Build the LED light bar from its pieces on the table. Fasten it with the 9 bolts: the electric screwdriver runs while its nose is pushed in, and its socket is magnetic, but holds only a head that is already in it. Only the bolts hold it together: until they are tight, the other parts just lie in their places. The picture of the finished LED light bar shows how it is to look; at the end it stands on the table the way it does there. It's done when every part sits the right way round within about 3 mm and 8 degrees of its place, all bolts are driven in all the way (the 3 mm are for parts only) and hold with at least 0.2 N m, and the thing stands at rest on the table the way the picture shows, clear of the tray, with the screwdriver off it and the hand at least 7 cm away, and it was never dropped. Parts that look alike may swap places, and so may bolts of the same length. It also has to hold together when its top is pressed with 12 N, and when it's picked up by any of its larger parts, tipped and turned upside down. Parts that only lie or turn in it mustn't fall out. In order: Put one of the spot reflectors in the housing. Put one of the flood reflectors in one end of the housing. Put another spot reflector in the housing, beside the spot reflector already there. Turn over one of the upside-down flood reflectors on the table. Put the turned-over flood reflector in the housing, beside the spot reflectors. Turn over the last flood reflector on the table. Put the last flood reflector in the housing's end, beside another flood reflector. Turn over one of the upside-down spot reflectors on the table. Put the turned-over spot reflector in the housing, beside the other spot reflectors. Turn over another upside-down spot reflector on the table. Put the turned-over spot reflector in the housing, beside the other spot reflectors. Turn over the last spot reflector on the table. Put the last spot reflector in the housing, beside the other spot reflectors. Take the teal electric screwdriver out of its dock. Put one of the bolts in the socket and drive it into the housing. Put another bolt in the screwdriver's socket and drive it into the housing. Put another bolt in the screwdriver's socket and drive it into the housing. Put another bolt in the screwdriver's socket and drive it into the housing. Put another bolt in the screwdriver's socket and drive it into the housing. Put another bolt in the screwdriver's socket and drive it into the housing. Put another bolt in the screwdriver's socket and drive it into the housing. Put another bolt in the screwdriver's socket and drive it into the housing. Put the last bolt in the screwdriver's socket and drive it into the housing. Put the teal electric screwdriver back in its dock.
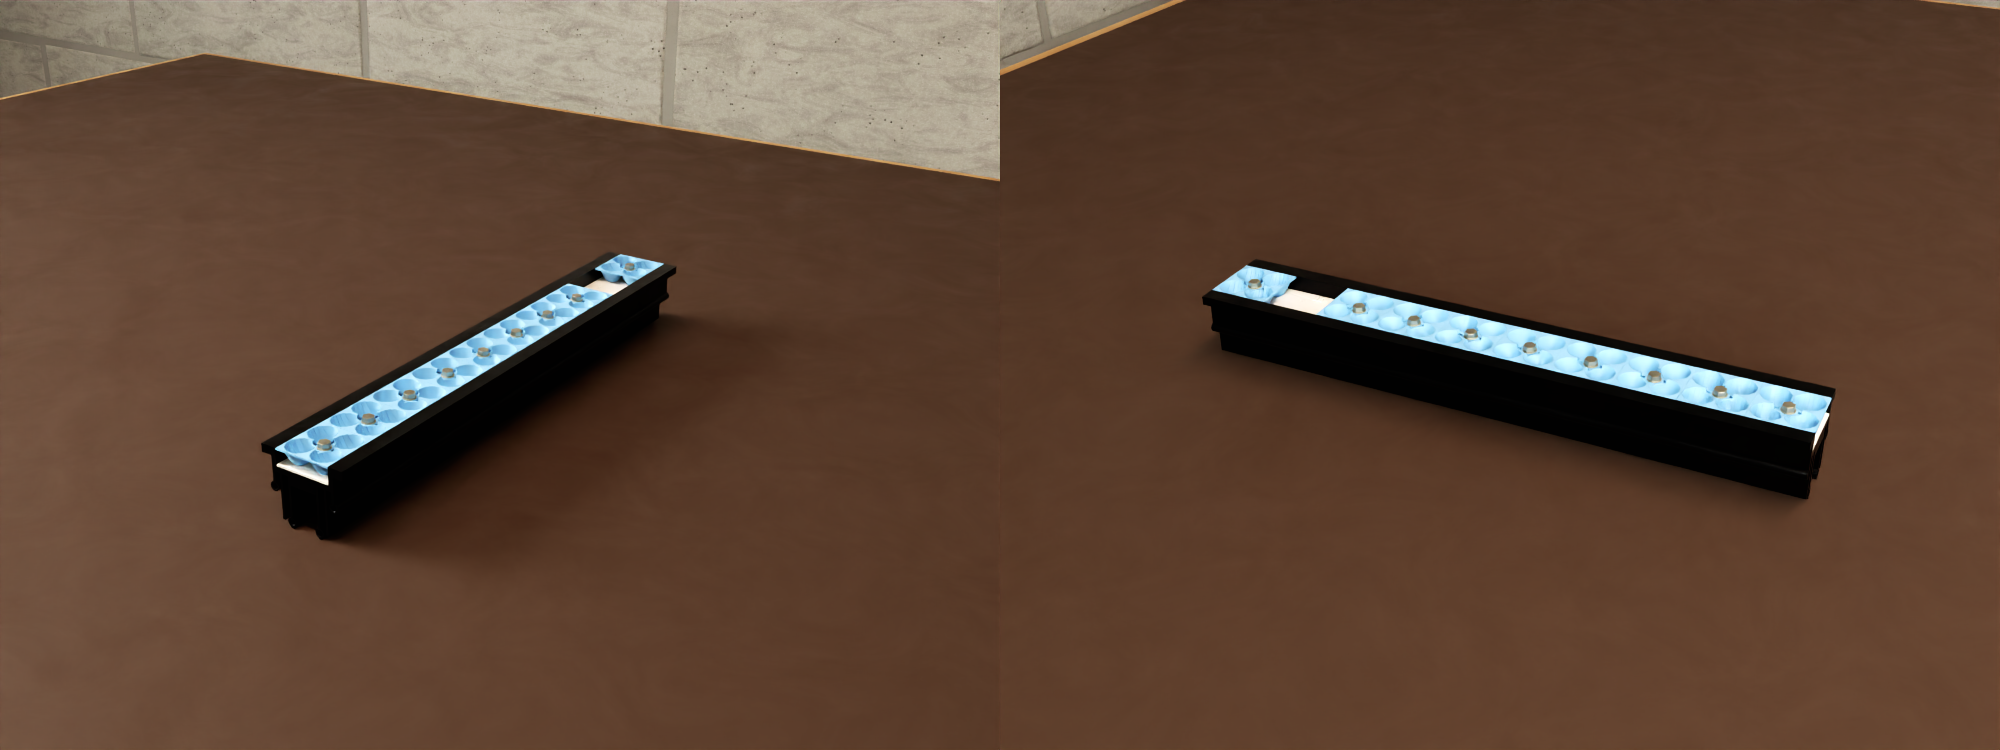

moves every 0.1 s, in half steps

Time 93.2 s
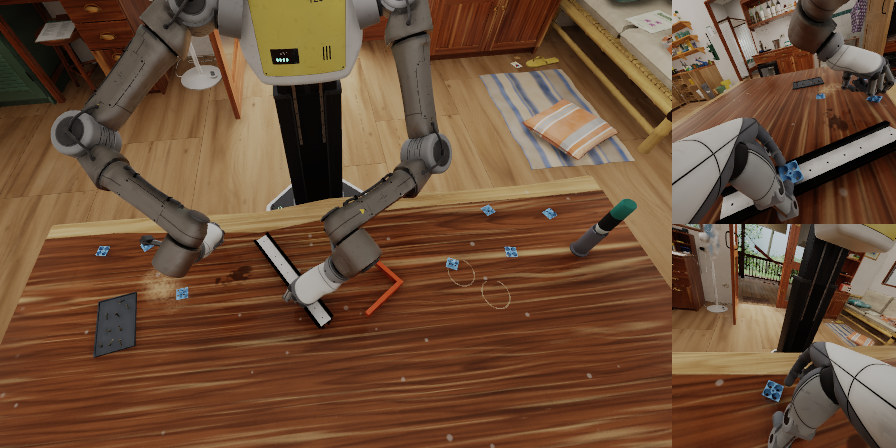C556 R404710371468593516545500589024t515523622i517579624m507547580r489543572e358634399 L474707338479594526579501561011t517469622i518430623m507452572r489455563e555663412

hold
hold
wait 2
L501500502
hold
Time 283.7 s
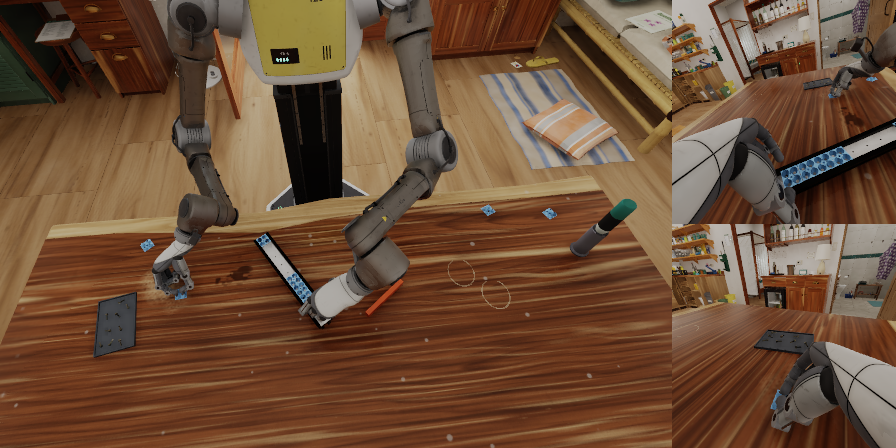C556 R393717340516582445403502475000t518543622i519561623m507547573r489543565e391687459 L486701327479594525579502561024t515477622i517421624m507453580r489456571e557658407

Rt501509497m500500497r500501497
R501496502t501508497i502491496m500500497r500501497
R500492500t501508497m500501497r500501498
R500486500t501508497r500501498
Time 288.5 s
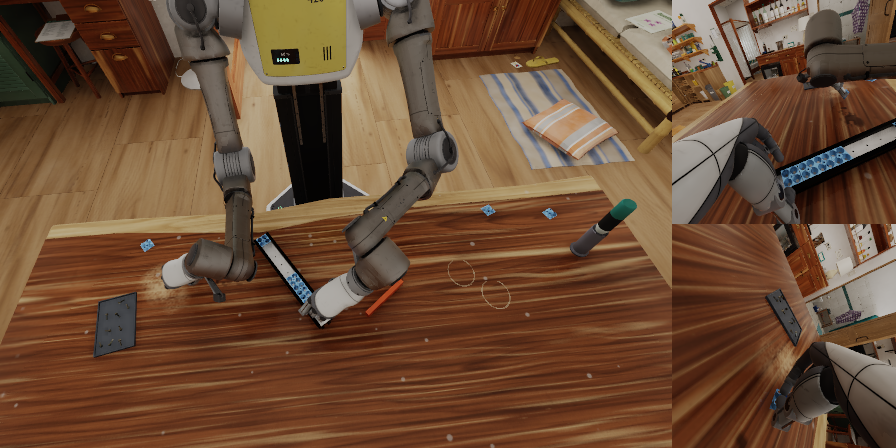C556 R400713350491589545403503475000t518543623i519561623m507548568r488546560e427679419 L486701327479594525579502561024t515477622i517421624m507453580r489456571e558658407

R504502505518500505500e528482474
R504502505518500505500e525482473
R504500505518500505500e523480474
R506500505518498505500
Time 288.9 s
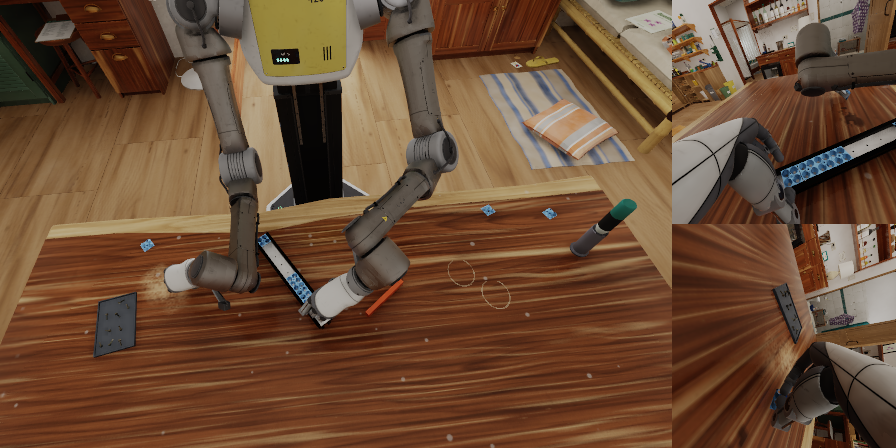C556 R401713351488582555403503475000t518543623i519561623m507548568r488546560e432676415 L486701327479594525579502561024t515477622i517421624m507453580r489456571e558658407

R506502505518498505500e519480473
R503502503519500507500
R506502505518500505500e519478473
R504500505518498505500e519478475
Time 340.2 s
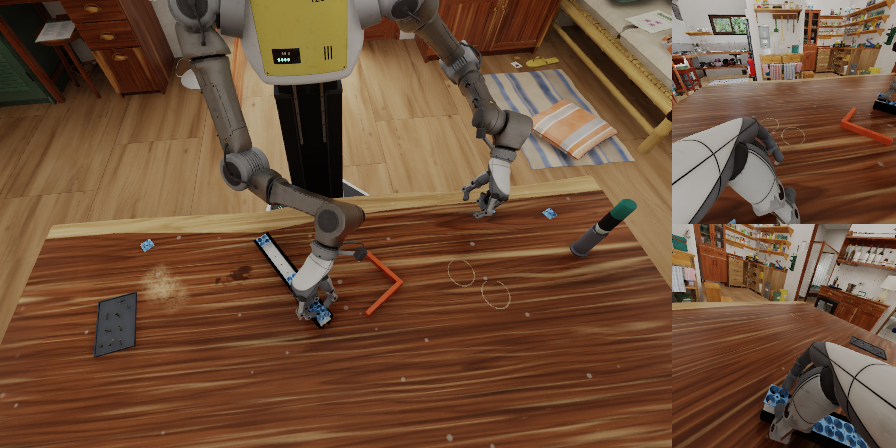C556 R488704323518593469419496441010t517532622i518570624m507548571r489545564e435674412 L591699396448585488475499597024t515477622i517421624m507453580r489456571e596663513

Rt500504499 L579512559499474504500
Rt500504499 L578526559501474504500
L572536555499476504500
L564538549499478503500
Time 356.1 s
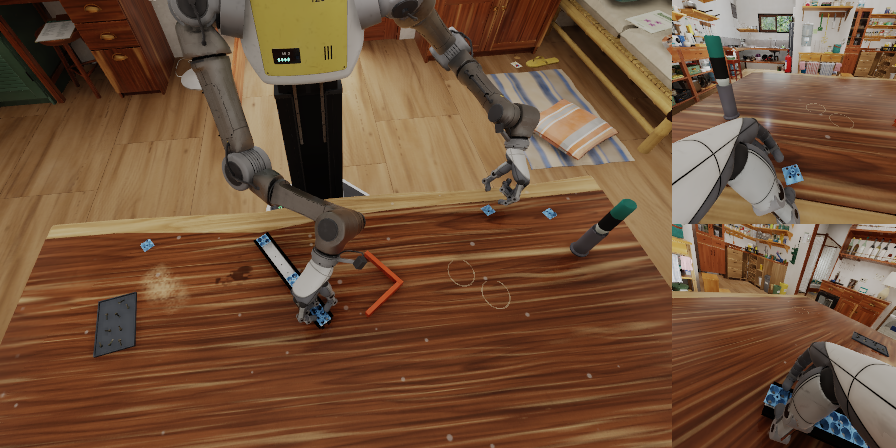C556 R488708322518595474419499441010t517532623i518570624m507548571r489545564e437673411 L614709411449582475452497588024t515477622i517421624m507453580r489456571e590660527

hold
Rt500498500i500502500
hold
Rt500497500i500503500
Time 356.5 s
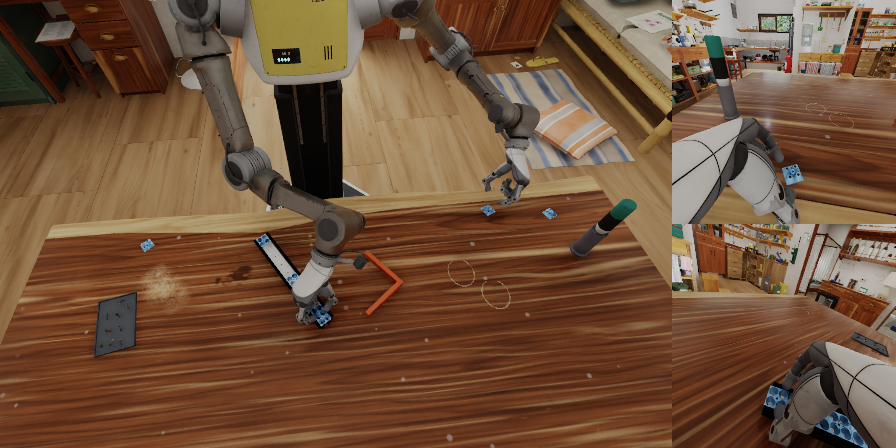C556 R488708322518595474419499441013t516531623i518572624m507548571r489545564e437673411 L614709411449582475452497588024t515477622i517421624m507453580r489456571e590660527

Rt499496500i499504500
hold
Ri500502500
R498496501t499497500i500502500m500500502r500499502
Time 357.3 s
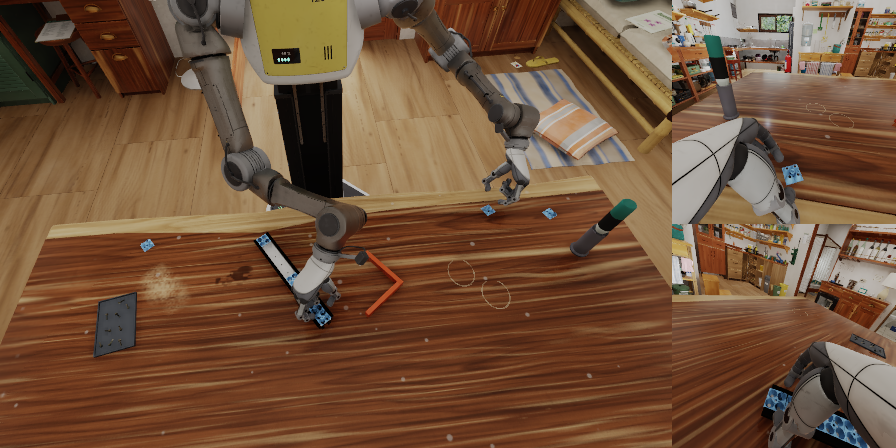C556 R489704323518595474419499441022t515524623i517577624m507547578r489544570e437672410 L614709411449582475452497588024t515477622i517421624m507453580r489456571e589660527

R509470510r500500502
R505482509r500500501
R501492504
hold
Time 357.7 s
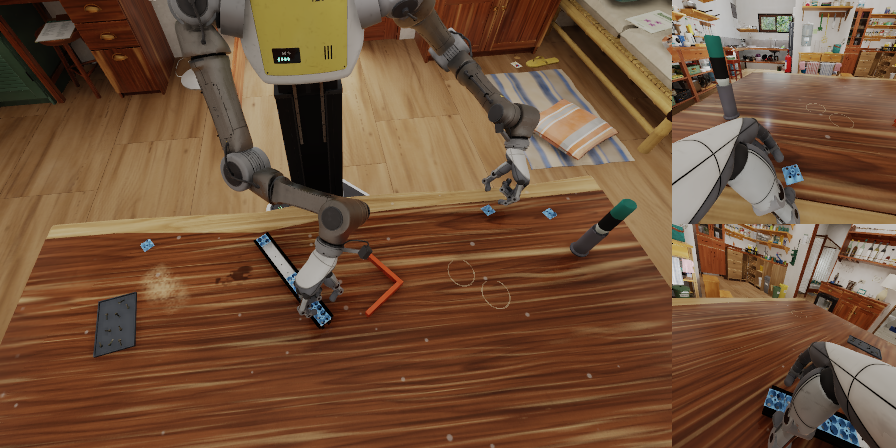C556 R490701324518595474419499441023t515523623i517578624m507547580r489543571e437671409 L614709411449582475452497588024t515477622i517421624m507453580r489456571e589660527

hold
R499498503m500500501
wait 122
L498500501t500499500i500501500
L497502497t500496499i500504499m500500499
L495504491t501491498i501509497m500500497r500500498
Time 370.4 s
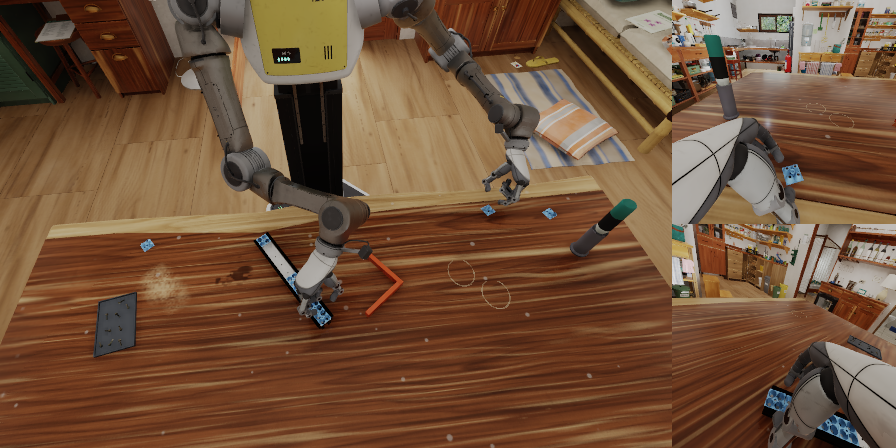C556 R490701324518595474419499441023t515523622i517578624m507547580r489543571e437671409 L614710411449582475452497588022t515476622i517422624m507453580r489456571e589660526

L492508482t501485496i502515495m500500496r500500497
L491512478t501485496i502514495r500500497
L490514476t501482495i503516494m500500497r500500497
L490514480t500488498i501510498m500500497r500500497
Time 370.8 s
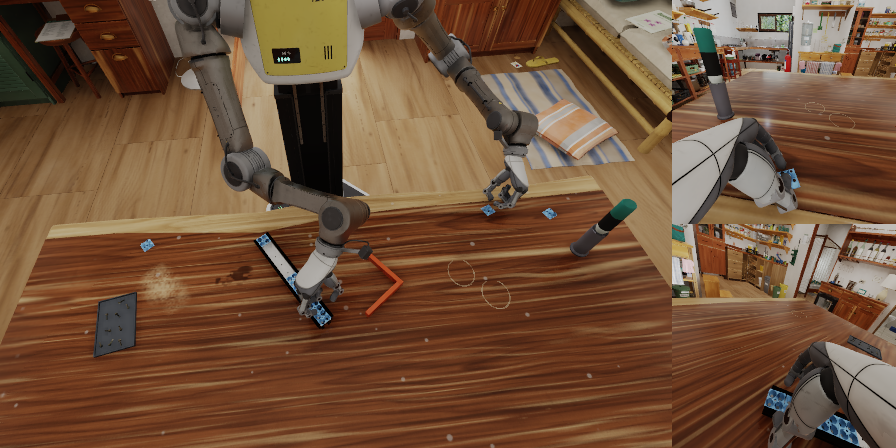C556 R490701324518595474419499441023t515523622i517578624m507547580r489543571e437671409 L612713406449582475452497588000t518459618i520439618m507453576r489456568e589663522

L494514487t500488497i501510497m500500497r500500497
L498510494t500490498i501509498m500500497r500499497
L497508499t498508504i498493506m499500500r500500499
Lm499500507r500501506
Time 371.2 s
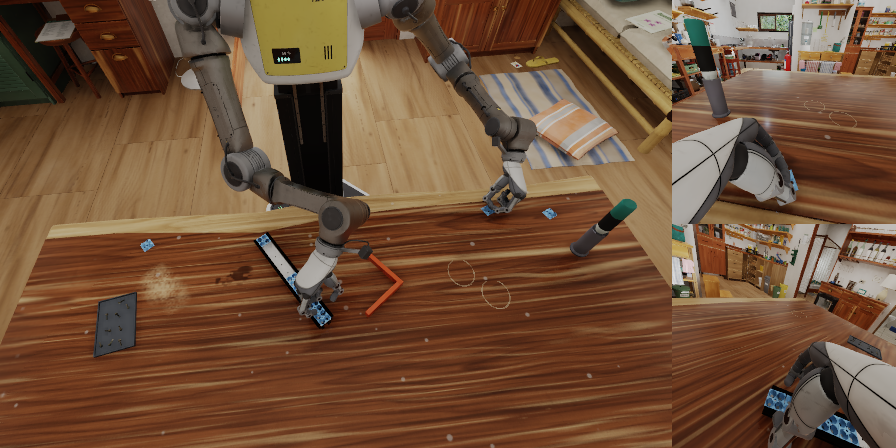C556 R490701324518595474419499441023t515523622i517578624m507547580r489543571e437671409 L612715404449582475452497588000t519455619i520443620m507453572r489456564e589665520

L499500503r500501506
Lr500500506
hold
Lm500500501
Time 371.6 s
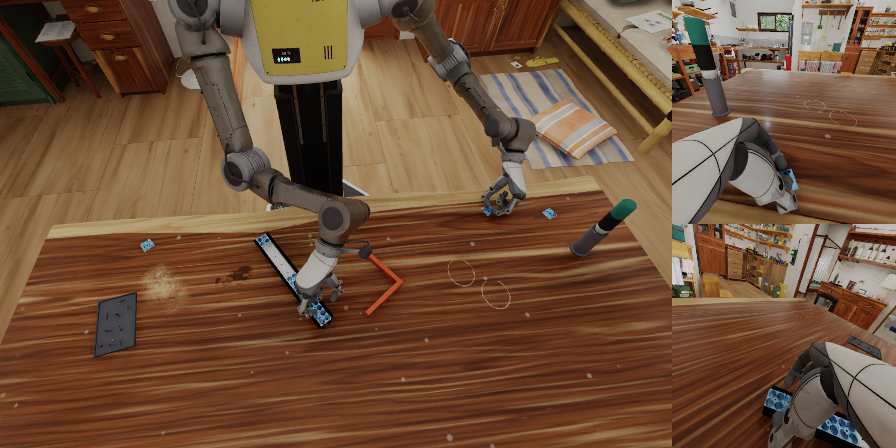C556 R490701324518595474419499441023t515523622i517578624m507547580r489543571e437671409 L612716404449582475452497588002t518463622i518435624m507453580r489456571e589665520

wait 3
L498500501500502500500
L498502501
L498502501
L498502501
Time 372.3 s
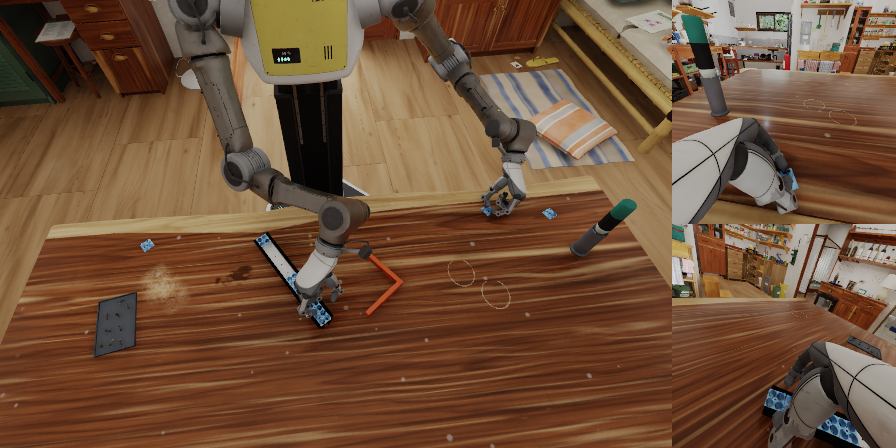C556 R490701324518595474419499441023t515523622i517578624m507547580r489543571e437671409 L612716404449582475453497588002t518463622i518435624m507453580r489456571e589665520

Lt501497500i501505499
L499502503t501496501i501506500
hold
Lt500499500i500502499
Lt500496498i500505497m500500499r500500499
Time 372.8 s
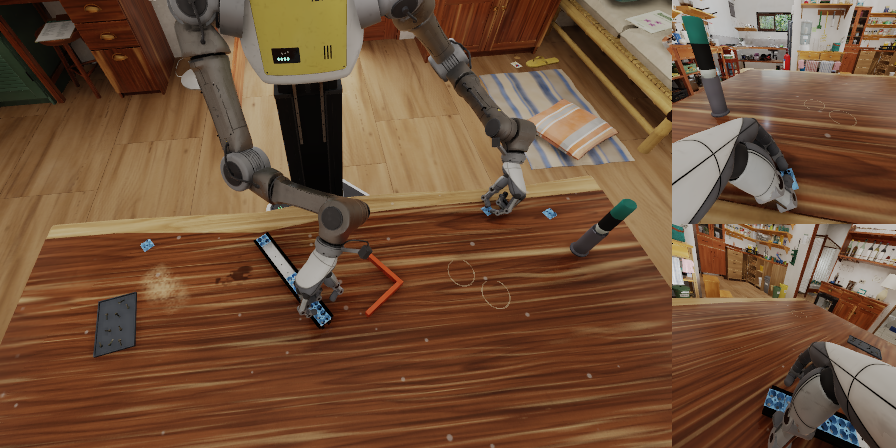C556 R490701324518595474419499441023t515523622i517578624m507547580r489543571e437671409 L612716404449582475453497588000t518462623i519437625m507453580r489456571e589665520

Li501506496m500500497r500500497
Lt500495498
L498502501i501504499m500500497r500500497
Lt500495499i500504499m500500497r500500497
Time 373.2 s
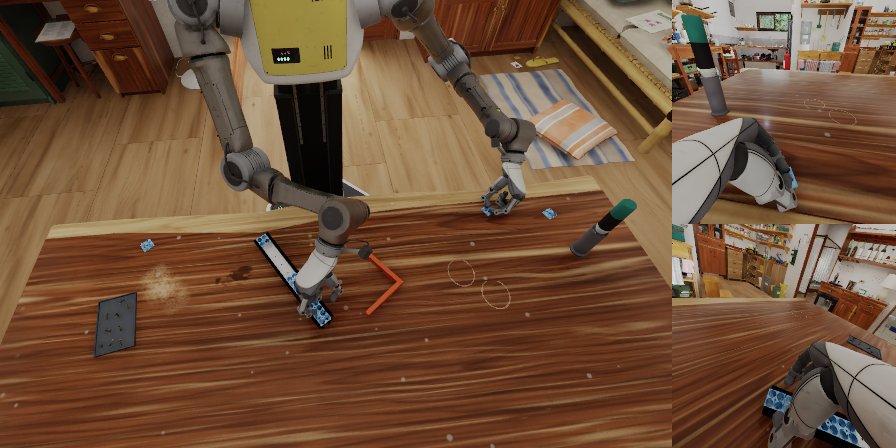C556 R490701324518595474419499441023t515523622i517578624m507547580r489543571e437671409 L612716404449582475453497588000t518461621i520442623m507453576r489456568e589665520

Lt500494499m500500497r500500497
R498498501 Lt501493498i501505497m500500497r500500497
Lt500492498i501506497m500500497r500499497
Lm500500497r500499497
Lt501492498m500500497r500499497
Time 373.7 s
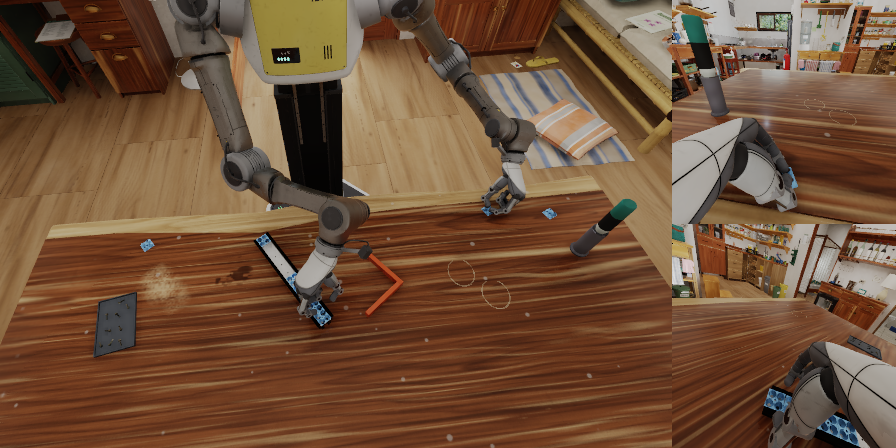C556 R490701324518595474419499441023t515523622i517578624m507547580r489543571e437671409 L612716404449582475453497588000t518461622i519442623m507453572r489455563e589665520

Lm500499497
Li501507496r500499498e527476506
Lm500499498
Lm500499499r500499499
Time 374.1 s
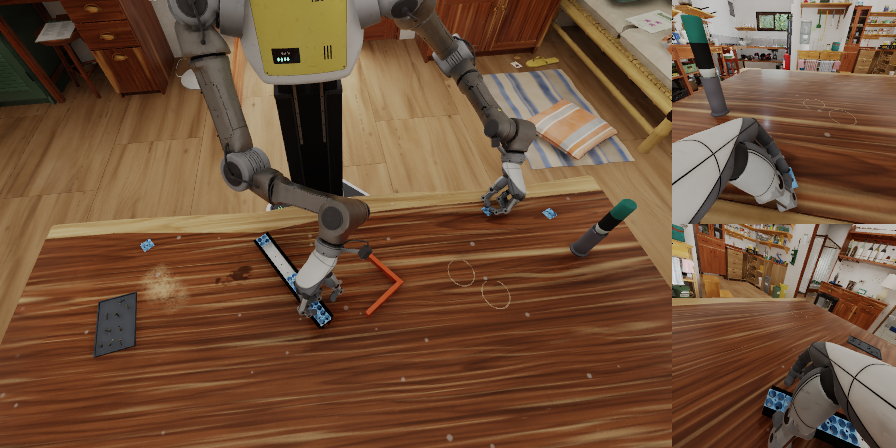C556 R490701324518595474419499441023t515523622i517578624m507547580r489543571e437671409 L612716404449582475453497588000t518461622i519442623m507452569r489454561e592662521

L498496501m500499499
L498492501t501492497
L498488501t501492497
L498486501t501492497
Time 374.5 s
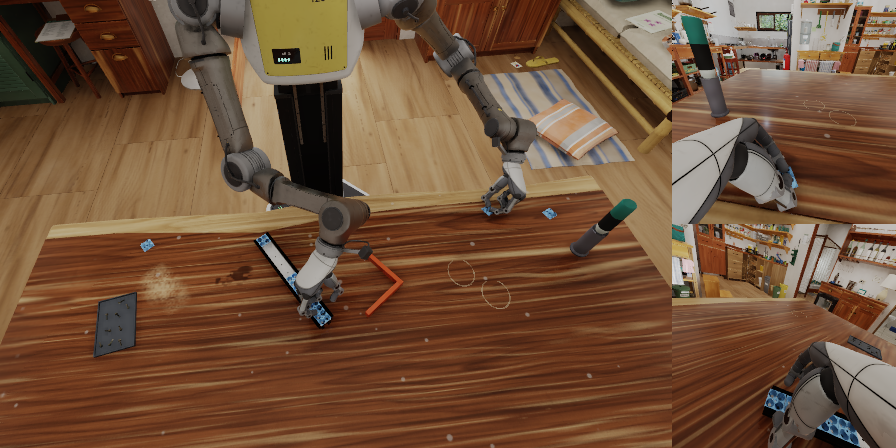C556 R490701324518595474419499441023t515523622i517578624m507547580r489543571e437671409 L612715404449582475453497588000t518460622i519442623m507451568r489454560e593661521

L498488501t501492497
Lt501492497
Lt501492497
Lt501492497
Lt501492497
Lt501492497
Lt501492497
Lt500492497
Lt500492497
Lt500492497
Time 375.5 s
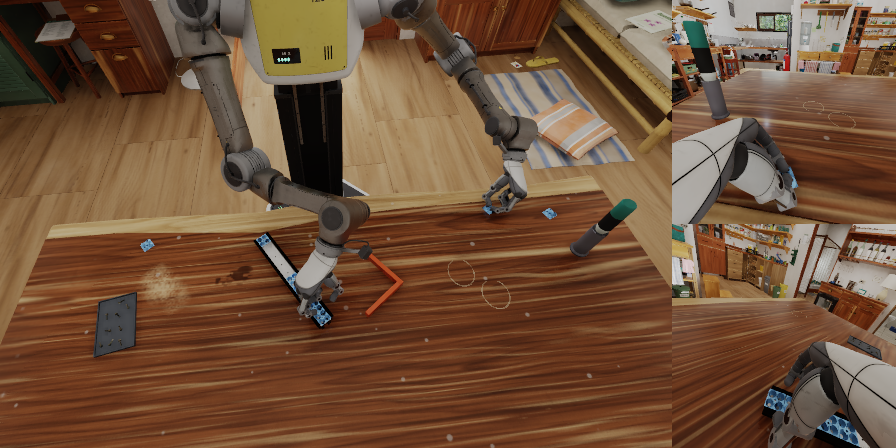C556 R490701324518595474419499441023t515523622i517578624m507547580r489543571e437671409 L612714404449582475453497588000t518460622i519442623m507451568r489454560e593661521

L497496503501500496500t500492497
L495494504504500492500t500492497
L495494504507500487500t500492497
L494494502508500485500t500492497
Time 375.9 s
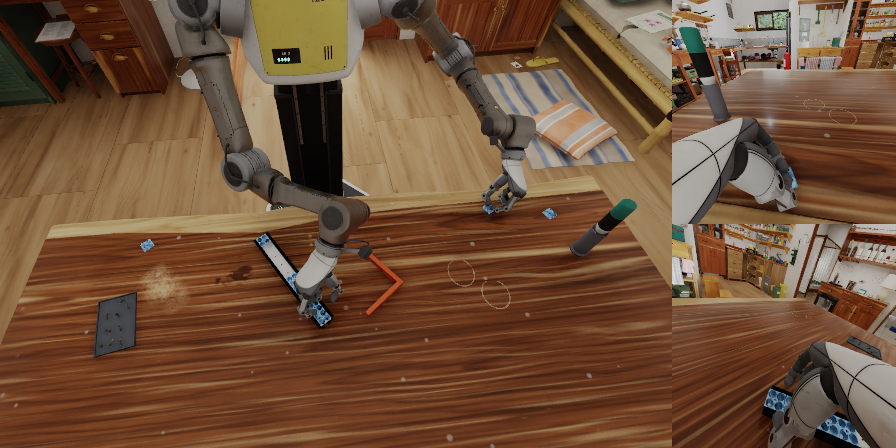C556 R490701324518595474419499441023t515523622i517578624m507547580r489543571e437671409 L612714405454586478453497588000t518460622i519442623m507451568r489454560e592661522

L494492502509500482500t500492497
L494492500509500482500t500492497
L492494501509500482500t500492497
L494494502510500484500t500492497
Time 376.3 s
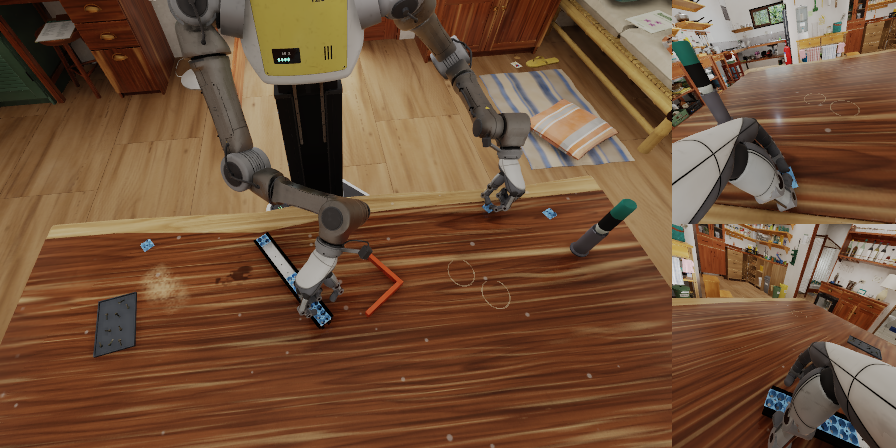C556 R490701324518595474419499441023t515523622i517578624m507547580r489543571e437671409 L611713405465592484452497588000t518460622i519442623m507451568r489454560e590663521

L494492502509500482500t500492497
L494494500509500482500t501491497
L494496500511500482500t501491497
L496496499511502482500t501491497
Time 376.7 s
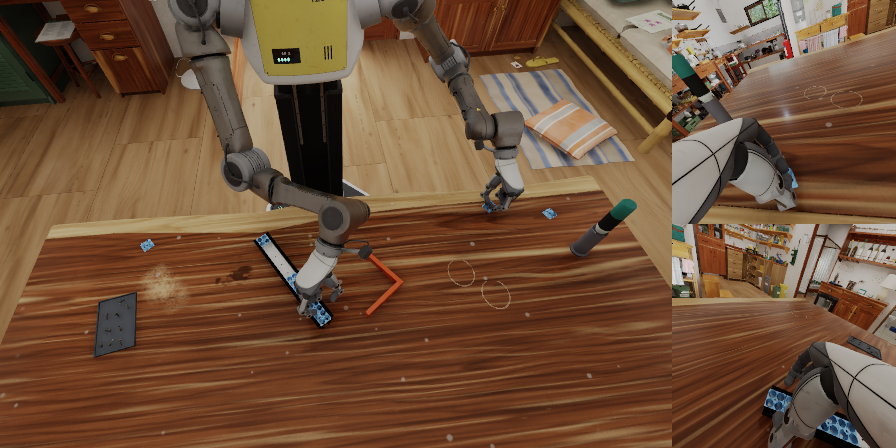C556 R490701324518595474419499441023t515523622i517578624m507547580r489543571e437671409 L611713405477597491452497587000t518460622i519442623m507451568r489454560e589665519

L496496499509502482500t501492497
L496496499509500482500t501492497
L494496500509500482500t501492497
L494498500509500482500t501492497
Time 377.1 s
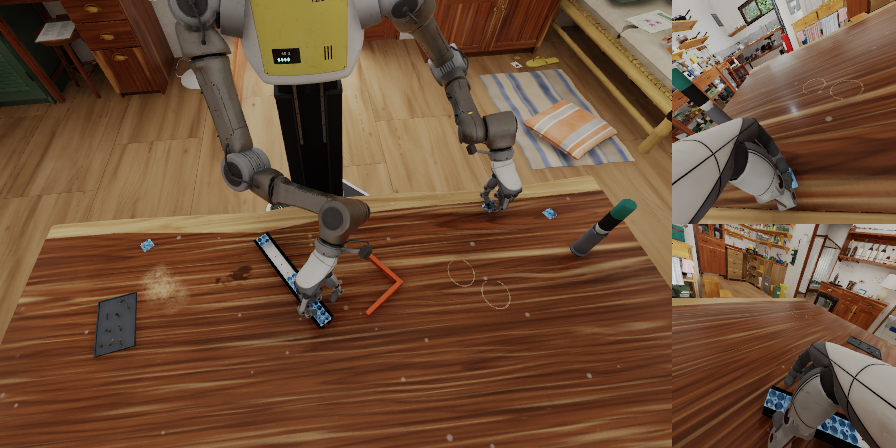C556 R490701324518595474419499441023t515523622i517578624m507547580r489543571e437671409 L611713405490599498452497588000t518460622i519442623m507451568r489454560e588667517

L496498499509500482500t501492497
L496498499509502482500t501492497
L496496499510502484500t501492497
L494496500512500484500t501492497
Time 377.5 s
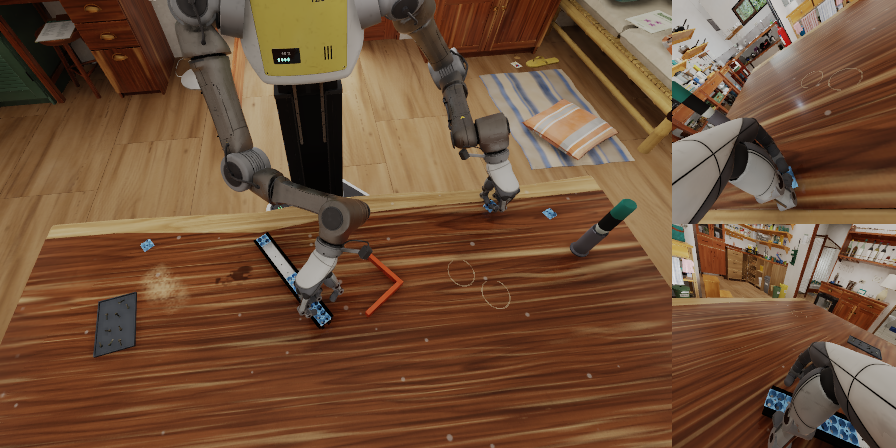C556 R490701324518595474419499441023t515523622i517578624m507547580r489543571e437671409 L611713405502600505452497588000t518460622i519442623m507451568r489454560e588669514

L494496500511500482500t501492497
L494496500509502482500t500492497
L494498500509502482500t500492497
L496500499509500482500t500492497
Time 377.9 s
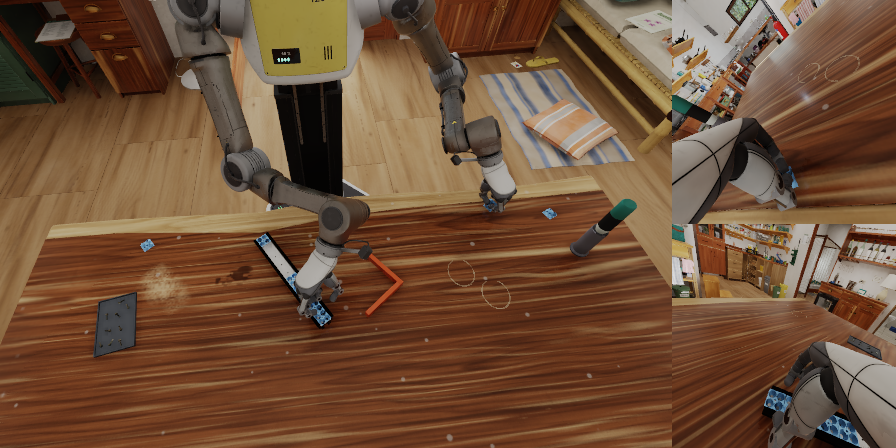C556 R490701324518595474419499441023t515523622i517578624m507547580r489543571e437671409 L611713405515598512452497588000t518460622i519442623m507451568r489454560e588670511

L496500499509500482500t500492497
L496498499509500482500t500492497
L496498499511500482500t500492497
L496500499511500482500t500492497
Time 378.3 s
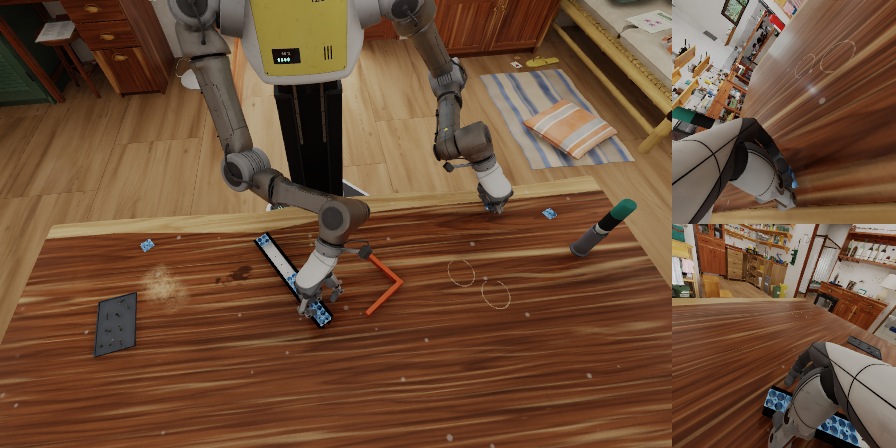C556 R490701324518595474419499441023t515523622i517578624m507547580r489543571e437671409 L611713405527594519451497587000t518460622i519442623m507451568r489454560e587672507

L496500499510502484500t500491497
L496500499510502484500t500491497
L496500501509500482500t500492497
L496500501509500482500t500492496
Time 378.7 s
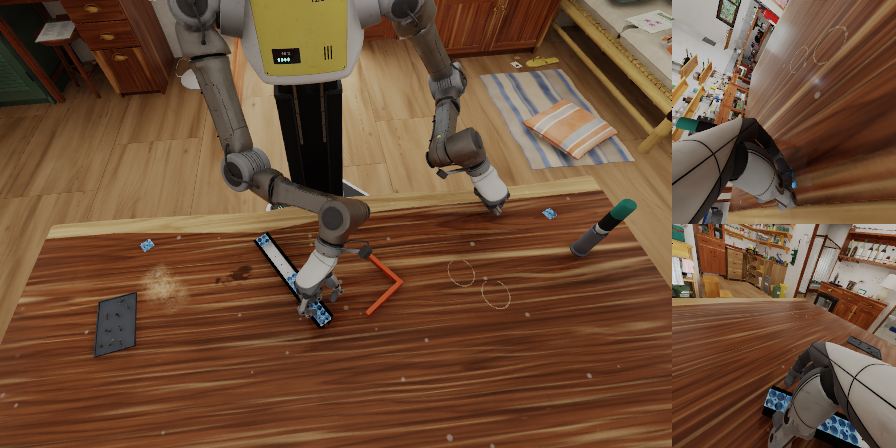C556 R490701324518595474419499441023t515523622i517578624m507547580r489543571e437671409 L611713405538589525451497587000t518460623i519442623m507451568r489454560e587673503

L496500501509500482500t500492496
L496500499509500482500t500492496
L496500499509500482500t500491497
L494502500511502482500t500491497
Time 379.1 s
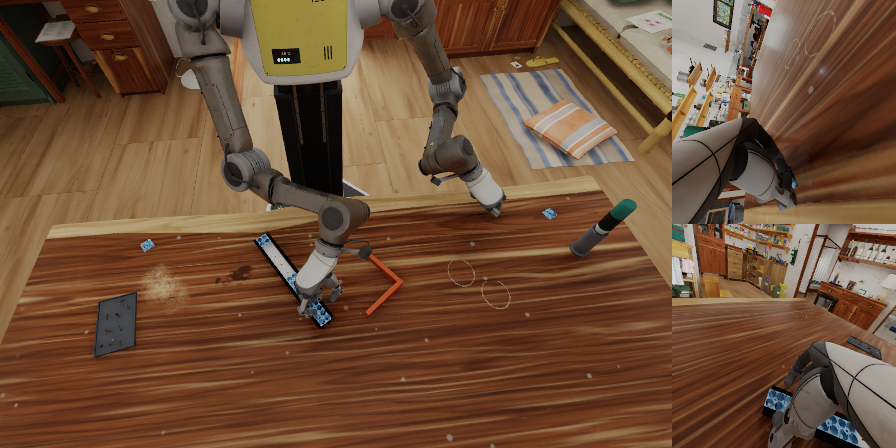C556 R490701324518595474419499441023t515523622i517578624m507547580r489543571e437671409 L611713405548583530451497587000t518460622i519442623m507451568r489454560e586675500

L496500499511502482500t500491497
L497500499509500482500t500492496
L496502501510500484500t500492496
L496502501510500484500t500492496e504500480
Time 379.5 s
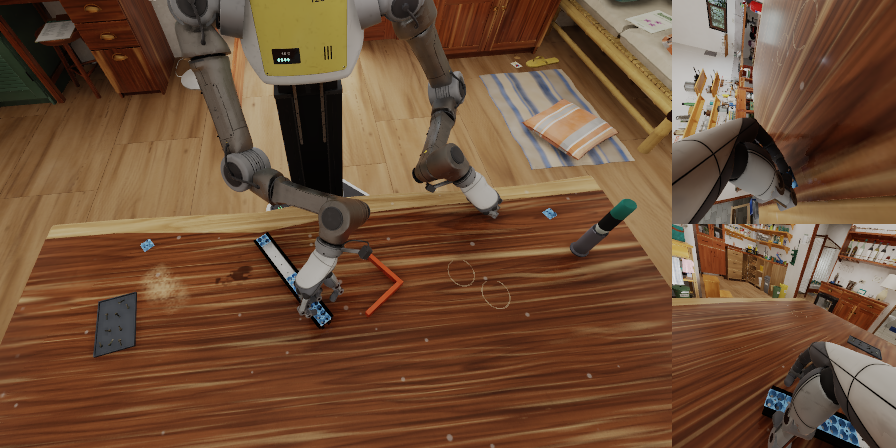C556 R490701324518595474419499441023t515523622i517578624m507547580r489543571e437671409 L611714405559572536451496587000t518460622i519442623m507451568r489454560e586676496

L496500499509500482500t500491497
L496502501509500482500t500491497
L496504501508500485500t500491497
L496504499505500490500t500492496
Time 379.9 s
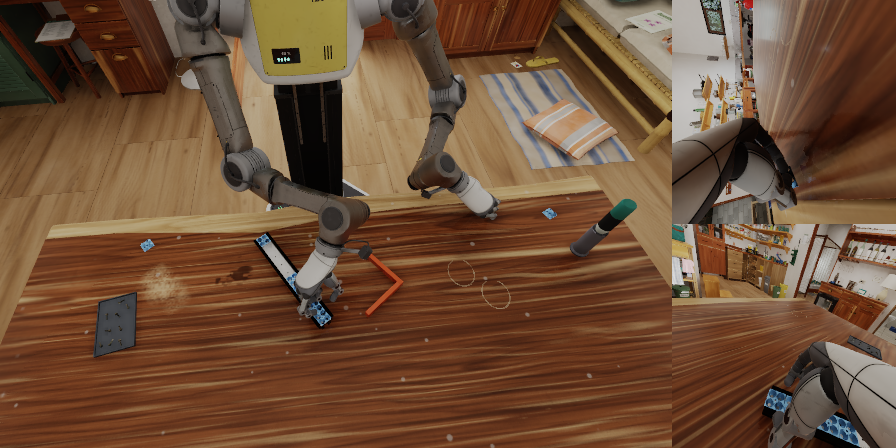C556 R490701324518595474419499441023t515523622i517578624m507547580r489543571e437671409 L611714405566564540451497587000t518460623i519442623m507451568r489454560e586676492

L496508501503500495500t500492496
L499508503501500497500t500491496
L499506504t500491497
L499502503t500491497
